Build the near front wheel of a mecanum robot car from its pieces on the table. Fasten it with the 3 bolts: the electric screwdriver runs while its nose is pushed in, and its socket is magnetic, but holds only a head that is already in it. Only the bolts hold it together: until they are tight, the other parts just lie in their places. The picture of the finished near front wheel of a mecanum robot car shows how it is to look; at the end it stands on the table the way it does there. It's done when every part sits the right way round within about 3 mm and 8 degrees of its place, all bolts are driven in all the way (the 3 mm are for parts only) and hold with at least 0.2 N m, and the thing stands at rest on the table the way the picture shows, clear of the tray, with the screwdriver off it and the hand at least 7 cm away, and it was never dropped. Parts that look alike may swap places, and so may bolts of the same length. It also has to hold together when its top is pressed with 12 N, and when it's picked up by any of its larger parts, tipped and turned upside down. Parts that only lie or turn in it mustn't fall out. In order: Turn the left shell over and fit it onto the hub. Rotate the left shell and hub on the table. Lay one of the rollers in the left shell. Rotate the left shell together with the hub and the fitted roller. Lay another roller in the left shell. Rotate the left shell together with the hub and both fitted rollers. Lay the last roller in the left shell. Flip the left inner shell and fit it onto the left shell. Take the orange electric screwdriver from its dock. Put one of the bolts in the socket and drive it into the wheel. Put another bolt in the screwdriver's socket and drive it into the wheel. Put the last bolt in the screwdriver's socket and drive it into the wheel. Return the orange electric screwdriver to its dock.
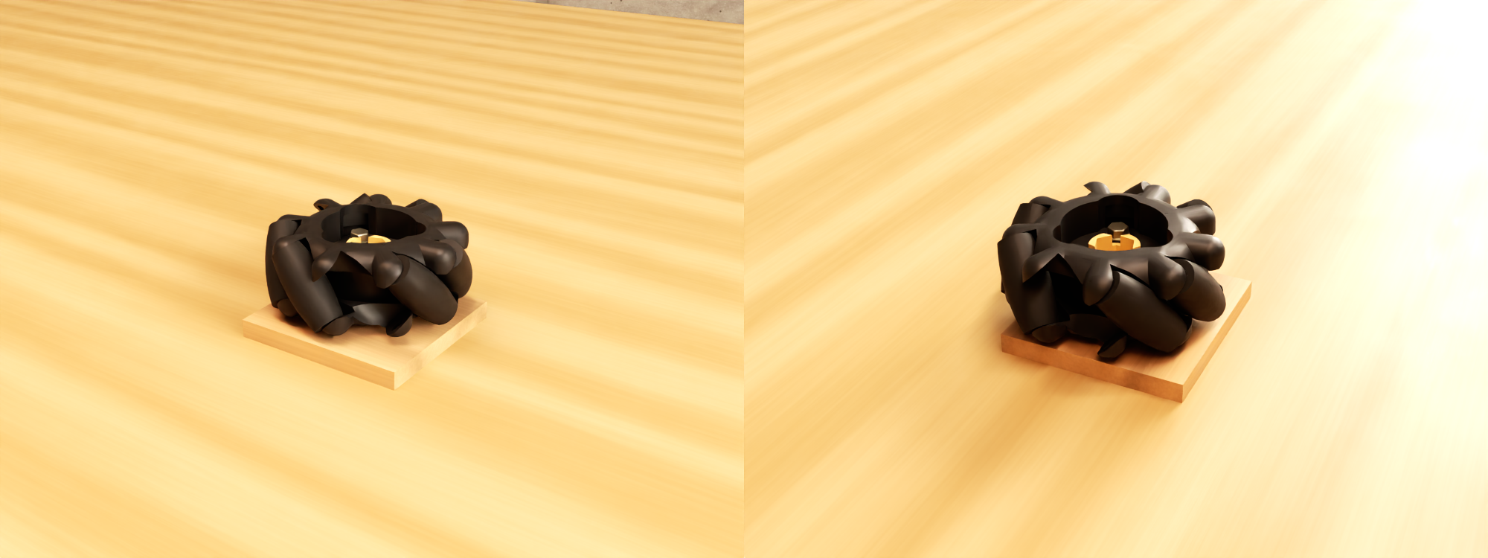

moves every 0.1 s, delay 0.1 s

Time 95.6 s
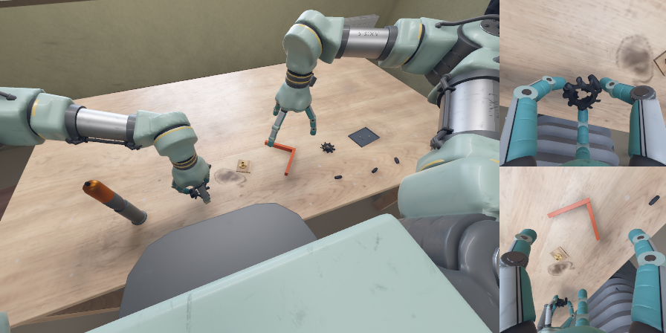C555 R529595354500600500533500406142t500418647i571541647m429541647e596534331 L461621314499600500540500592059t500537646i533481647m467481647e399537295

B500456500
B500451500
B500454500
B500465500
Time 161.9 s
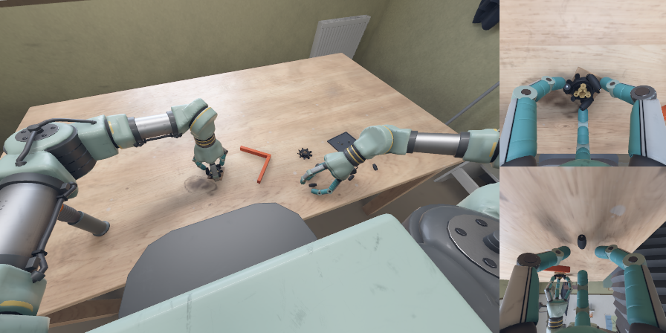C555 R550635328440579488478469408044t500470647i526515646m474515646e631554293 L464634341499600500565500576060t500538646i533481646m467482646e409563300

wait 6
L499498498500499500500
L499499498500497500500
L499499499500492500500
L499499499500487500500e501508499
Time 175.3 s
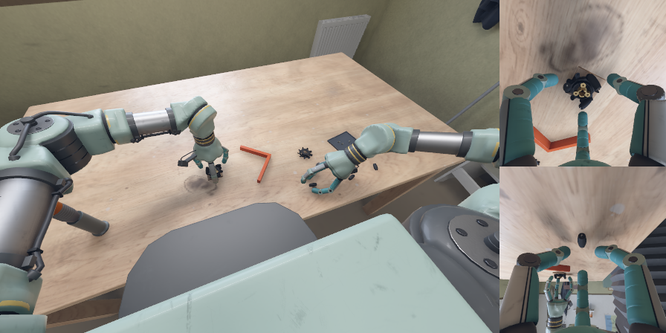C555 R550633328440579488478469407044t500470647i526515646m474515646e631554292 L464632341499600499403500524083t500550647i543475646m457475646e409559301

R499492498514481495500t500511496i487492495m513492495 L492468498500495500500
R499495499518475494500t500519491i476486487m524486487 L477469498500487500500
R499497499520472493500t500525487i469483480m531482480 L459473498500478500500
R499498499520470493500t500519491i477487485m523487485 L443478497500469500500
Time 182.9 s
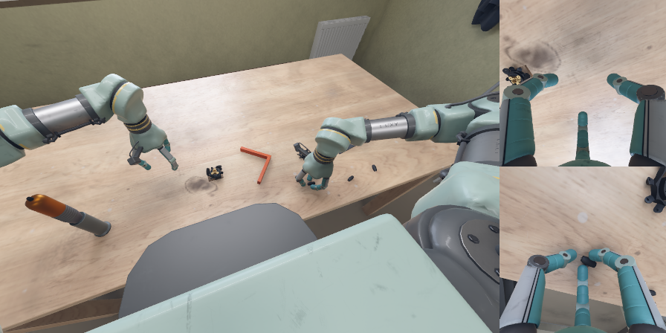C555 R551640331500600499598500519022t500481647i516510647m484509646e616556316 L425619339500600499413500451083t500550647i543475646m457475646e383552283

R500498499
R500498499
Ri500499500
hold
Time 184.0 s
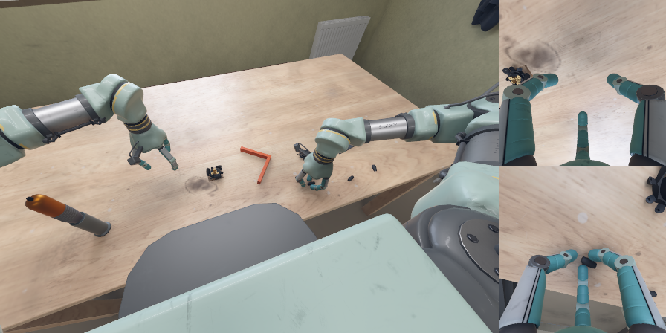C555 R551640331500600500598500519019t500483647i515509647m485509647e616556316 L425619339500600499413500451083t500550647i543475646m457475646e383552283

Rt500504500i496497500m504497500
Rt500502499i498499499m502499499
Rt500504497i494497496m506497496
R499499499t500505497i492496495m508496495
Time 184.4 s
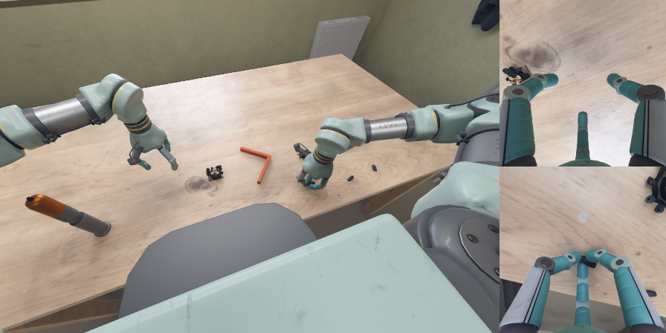C555 R551640331500600500598500519011t500488646i513507647m488507647e616556316 L425619339500600499413500451083t500550647i543475646m457475646e383552283

Rt500505498i492496496m508496496
R499500499
hold
Rm508497496
hold
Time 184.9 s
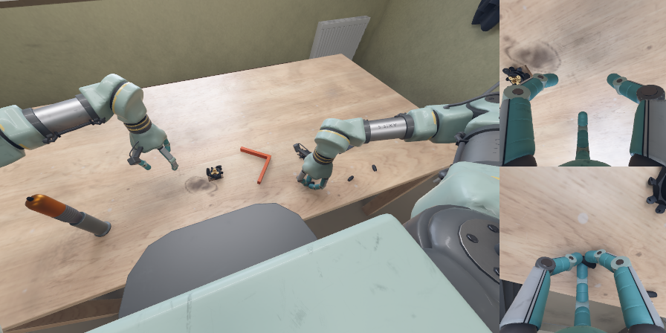C555 R551640331500600500598500519008t500491645i512506646m489505646e615557317 L425619339500600499413500451083t500550647i543475646m457475646e383552283

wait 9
Rm508498496
Ri492498496
hold
hold
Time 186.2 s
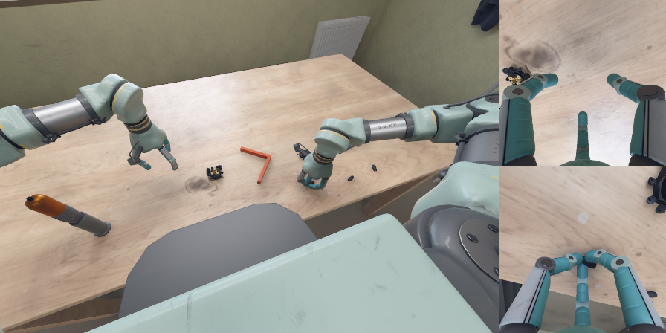C555 R551640331500600500598500519007t500491645i512506646m489506646e615557317 L425619339500600499413500451083t500550647i543475646m457475646e383552283

hold
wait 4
Ri492498497
hold
hold
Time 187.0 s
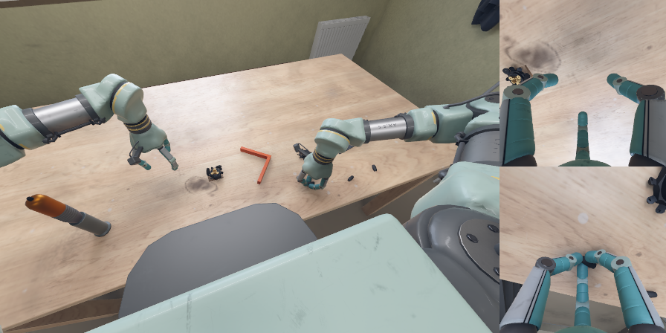C555 R551640331500600500598500519007t500491645i511506645m489506646e615557317 L425619339500600499413500451083t500550647i543475646m457475646e383552283

hold
hold
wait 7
Rm509499496
Ri491497496
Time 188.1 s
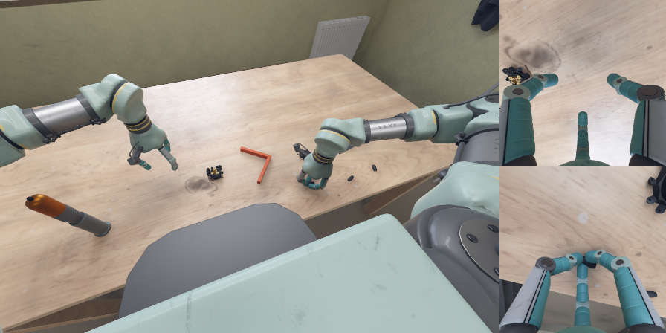C555 R551640331500600500598500519007t500491645i512506646m489506646e615557317 L425619339500600499413500451083t500550647i543475646m457475646e383552283

Rm508498497
R500498499
R500496499
R500491499m509498496
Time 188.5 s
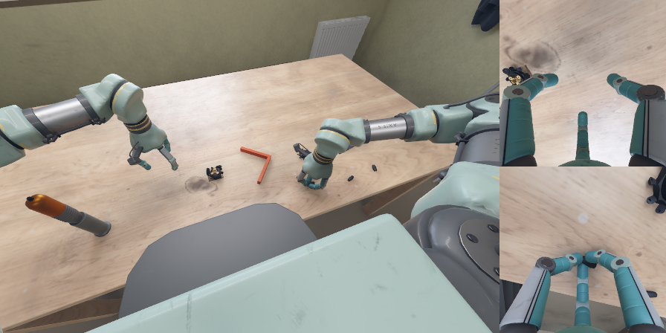C555 R551640331500600500598500519007t500491645i511506646m489506646e615557317 L425619339500600499413500451083t500550647i543475646m457475646e383552283

R499484499
R497478499500500501500
R493474499499498503500
R484472500498495506500i491498496
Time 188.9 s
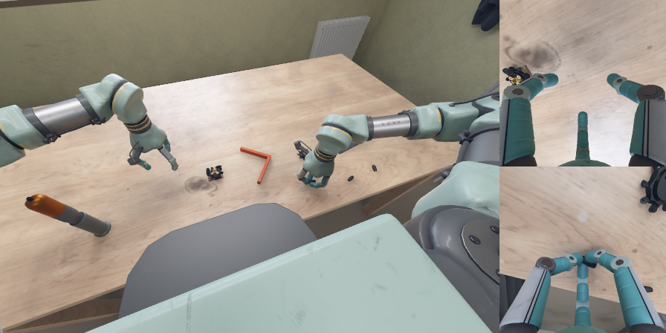C555 R551636331500600500598500519007t500491645i511506646m489506646e616555316 L425619339500600499413500451083t500550647i543475646m457475646e383552283

R473472502497491511500
R460475504495487516500
R450478506494483520500
R443481507495481524500t500502499
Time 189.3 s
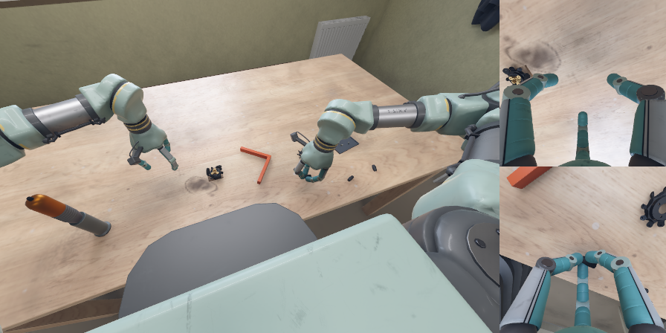C555 R543628332490599496596511527007t500491645i511507646m489506646e616553317 L425619339500600499413500451083t500550647i543475646m457475646e383552283

R439483506496480526500
R438487506497480527500
R438491505498481528500
R438496505499482529500e475519519
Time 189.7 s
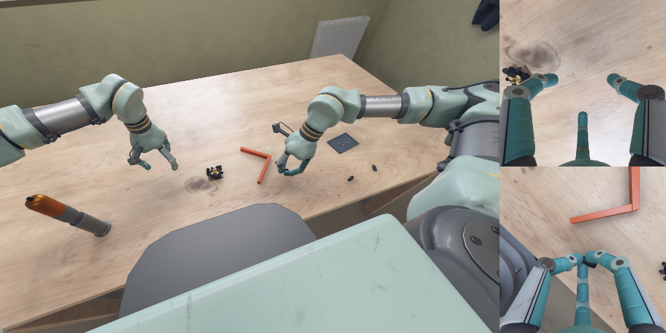C555 R523622334465592485580538546007t500491645i511507646m489506646e610555322 L425619339500600499413500451083t500550647i543475646m457475646e383552283

R438501505500483530500
R437505506502483530500
R437509505503484530500
R438512505504486530500
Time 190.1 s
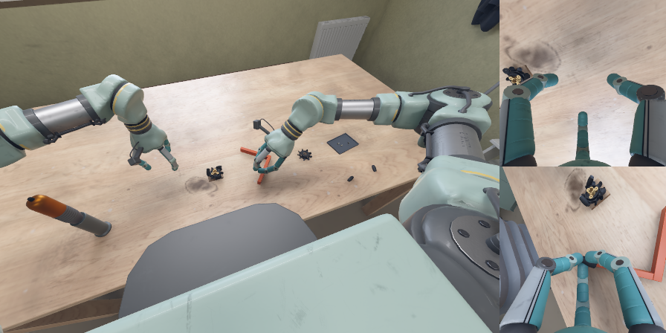C555 R503620335441576474553561559007t500491645i511507646m489506646e603561326 L426618340500600499412500452083t500550647i543475646m457475646e383551284

R441516505504488529500
R448518504504490526500
R458520503504493521500
R471519502503495515500
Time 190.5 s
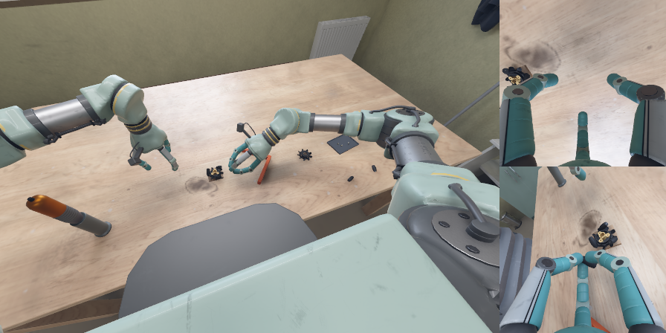C555 R483625337424555466521571567007t500491645i511507646m489506646e591577329 L426618339500600499412500452083t500550647i543475646m457475646e383551284

R483518500
R493515499501499504500
R497511499t500501499
R500507499
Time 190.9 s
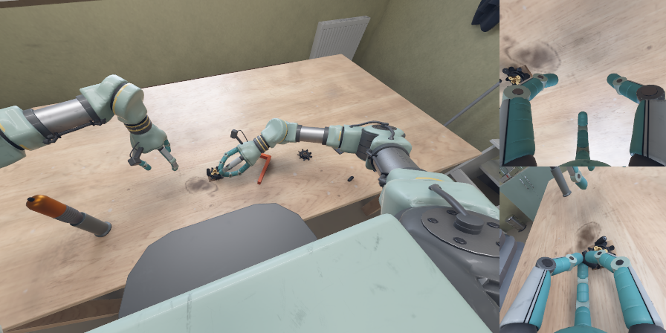C555 R475631337419546463509571570007t500491645i511507646m489506646e585586329 L426618339500600499412500452083t500550647i543475646m457475646e384551284

R500503499
hold
hold
hold
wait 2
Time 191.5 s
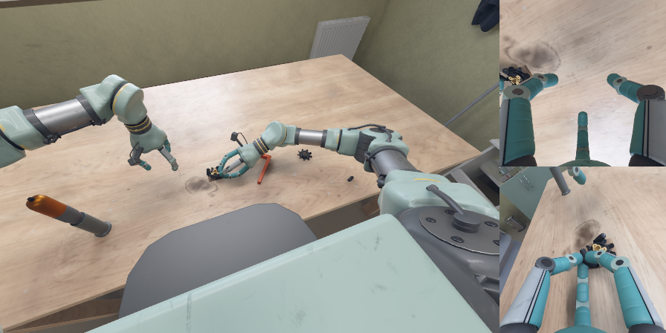C555 R475633337419545464509571570007t500491645i511507646m489506646e584588328 L426618339500600499412500452083t500550647i543475646m457475646e383551284

hold
hold
Rt500501500
hold
Rm510497495
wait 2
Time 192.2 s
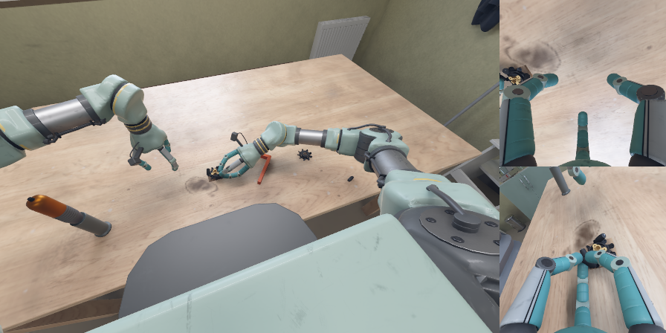C555 R475633337419545464509571570007t500491645i511506646m489506646e584588328 L426618339500600499412500452083t500550647i543475646m457475646e383551284

hold
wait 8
Ri491497495
hold
hold
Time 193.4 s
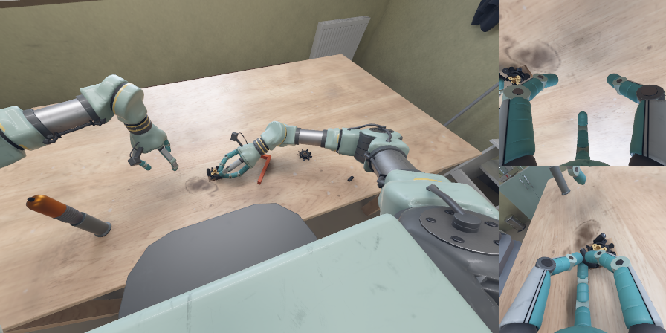C555 R475633337419545464509571570007t500491645i511506646m489506646e584588328 L426618339500600499412500452083t500550647i543475646m457475646e383551284

Ri491498496
hold
hold
hold
